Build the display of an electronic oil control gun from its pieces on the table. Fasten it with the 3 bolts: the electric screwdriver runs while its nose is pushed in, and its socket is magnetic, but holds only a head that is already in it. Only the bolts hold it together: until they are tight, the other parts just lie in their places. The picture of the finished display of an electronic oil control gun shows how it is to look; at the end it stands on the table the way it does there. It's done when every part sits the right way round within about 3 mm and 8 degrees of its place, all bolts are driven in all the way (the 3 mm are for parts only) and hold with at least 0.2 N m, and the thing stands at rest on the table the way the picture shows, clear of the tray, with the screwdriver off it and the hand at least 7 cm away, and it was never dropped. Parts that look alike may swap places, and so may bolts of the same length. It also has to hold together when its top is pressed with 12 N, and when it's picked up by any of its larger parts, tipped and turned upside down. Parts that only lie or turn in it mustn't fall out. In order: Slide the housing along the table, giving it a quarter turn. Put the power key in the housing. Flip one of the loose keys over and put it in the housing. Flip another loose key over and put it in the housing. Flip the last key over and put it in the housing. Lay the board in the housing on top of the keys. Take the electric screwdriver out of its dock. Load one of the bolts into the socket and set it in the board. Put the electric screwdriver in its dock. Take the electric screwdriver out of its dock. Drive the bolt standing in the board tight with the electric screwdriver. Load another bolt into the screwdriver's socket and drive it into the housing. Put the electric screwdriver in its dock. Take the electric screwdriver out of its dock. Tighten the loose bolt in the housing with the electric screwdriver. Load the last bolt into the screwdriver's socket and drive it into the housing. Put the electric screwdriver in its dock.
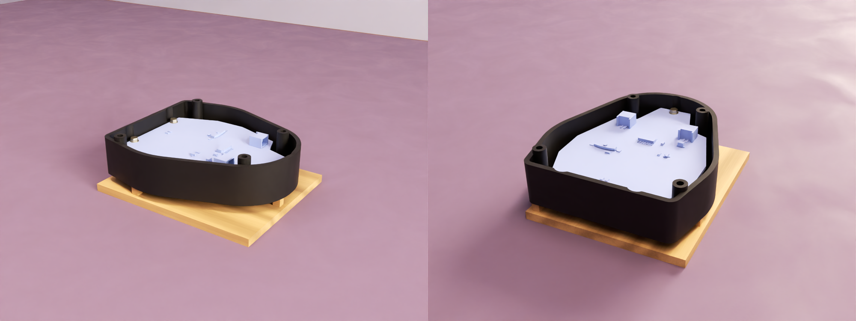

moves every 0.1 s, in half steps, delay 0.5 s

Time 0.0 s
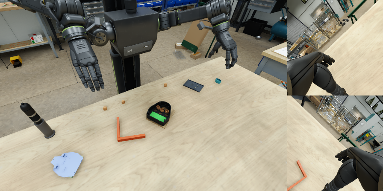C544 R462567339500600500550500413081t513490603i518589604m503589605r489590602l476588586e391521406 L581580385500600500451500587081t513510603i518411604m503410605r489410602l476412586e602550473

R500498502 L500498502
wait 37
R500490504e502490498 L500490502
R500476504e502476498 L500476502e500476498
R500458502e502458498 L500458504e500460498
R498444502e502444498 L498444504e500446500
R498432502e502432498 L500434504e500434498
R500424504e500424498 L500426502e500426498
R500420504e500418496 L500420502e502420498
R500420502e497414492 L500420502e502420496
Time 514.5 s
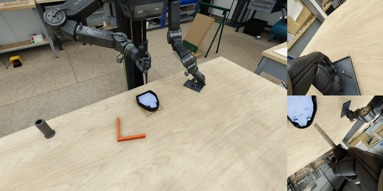C544 R502589381523514404591533527000t530555586i516529562m505530563r493526560l481527558e401551426 L588654429501600500404501527007t514475590i515447591m505463562r492467555l482467550e555603511

Rl500505480 L502502504t500498500i500504501
Rm500507479l500507480 Lt500497500i500504500
Rr499510478 Lt500496500i500504500
Rl500505480 Lt500496500
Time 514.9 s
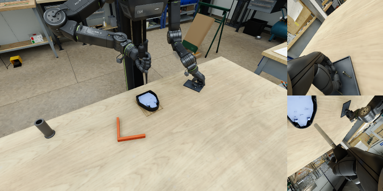C544 R502589381523514404591533527000t530555586i516529562m504530563r492526560l481527558e401551426 L588654428501600500404501527001t514471590i515452591m505463562r492467555l482467550e555603511

Rl500507480 Lt500500499i500501499
L500502504t501498498i501503498m500500498r500499498l500500498
Rl500505480 L500498504m500500497r500500497
Rl500507480 L500496504t501497499
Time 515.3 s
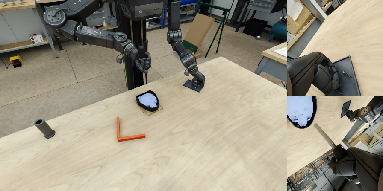C544 R502589381523514404591533527000t530555586i516529562m504530563r492526560l481527558e401551426 L588654429501600500404501527000t514468590i516456591m505463562r492467555l482467550e555603511

L500492502m500500497r500500498l501500498
Rr500510478l500505480 L500486502r500500498
Rl500507480 L500478502t500497499i500504498m500500497r500500498l501500498
Rm501507479 L500470502r500500498l500500498
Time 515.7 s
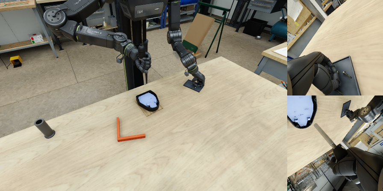C544 R502589381523514404591533527000t530555586i516529562m504530563r492526560l481527558e401551426 L588654429500600500404501527000t515468590i516457591m505463561r492466553l482467548e555603511

Rl500505480 L500468504m500500497
Rl500507480 L502478504r499499499l500499499
L502488504l500499499
Rr499510478l500505480 L502496502
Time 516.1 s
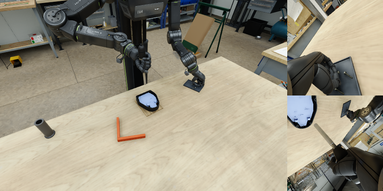C544 R502589381523514404591533527000t530555586i516529562m504530563r493526560l481527558e401551426 L588651429500600500404500527000t515467590i516457591m505463557r492466551l483467546e555603511

Rm500507479l499507480 Lr500499499l500499499
hold
Rl500505480 Lr500499499
Rl500507480
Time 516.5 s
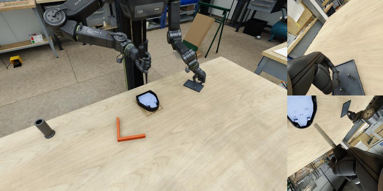C544 R502589381523514404591533527000t530555586i516529562m505530563r493526560l481527558e401551426 L588647429500600500404500527000t515467590i516457591m505463555r492466549l482466545e554603511

hold
Rr498510478l500505480
Rm499507479l500507480
hold
Rl500505480
Rl500507480
Rr499510478
Rl500505480
Rl500507480
Rm500507479
Rl500505480
Rl500507480
hold
Rr500510478l500505480
Rl500507480
hold
Rl500505480
Rl500507480
Rm501507479
Rr499510478l500505480
Rl500507480
hold
Rl500505480
Rm500507479l499507480
hold
Rl500505480
Rr498510478l500507480 Li501504497
hold
Rm499507479l500505480
Rl500507480
hold
Rl501505480
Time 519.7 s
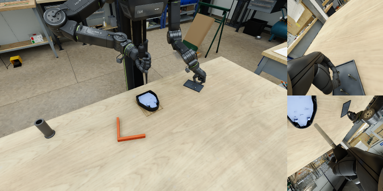C544 R502589381523514404591533527000t530555586i516529562m505530563r493526560l481527558e401551426 L588647429500600500404500527000t515467590i516457591m505463555r492465548l482465544e554603511

Rt499508495r499510478l500507480
hold
Rm500507479l500505480
Rl500507480
hold
Rl500505480
Rr500510478l500507480
R504502504508504499500t498508495 L492496497500504500500
R508508507518512493500l500505480 L477490490500512500500
R509516509529518490500l500507480 L459482481500522500500
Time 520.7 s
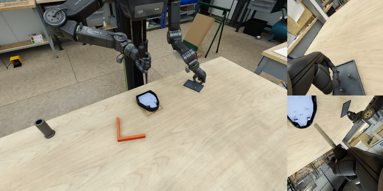C544 R502589381523514404591533527000t531554586i516529562m504530563r492526560l481527558e401551426 L588647429500600500404500527000t515467590i516457591m505463555r492465548l482465544e554603511

R511518509533520488500 L442476474500530500500
R511518509535522488500l500505480 L432474470500536500500t500498499
R511518509535522488500t497508495r499510478l499507479 L428472465500538500500
R511518509535522488500m501507479 L432472468496538504500
R511518509535520488500l500505480 L436472470491534509500
R511518509535520490500 L445476476485530515500e505502508
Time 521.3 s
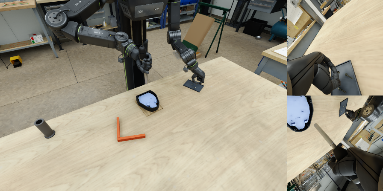C544 R503591381517524405594526523000t531554586i516529562m504530563r493526560l481527558e403554425 L583645426501600500406501535000t515467590i516457591m505463555r492465548l482465544e553603511

R513518511535520488500 L455480481481526519500
R511518509535522488500r498510478 L465484486476522523500
R512518507535522488500m500507479l501506480 L471486488474518524500e518502525
R512518507535522488500 L475488490474516526500e534500526
